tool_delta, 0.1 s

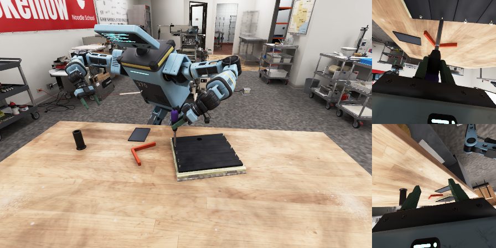R -601 480 1148, 51 79 -35, 56 0 83, 70. L -49 434 806, -77 64 5, -7 0 -100, 29. Base. Camera 594, 0 47 88, 100 -1 0

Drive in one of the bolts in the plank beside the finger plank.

R500500500500500500500 L500500500500500500471 B500500500
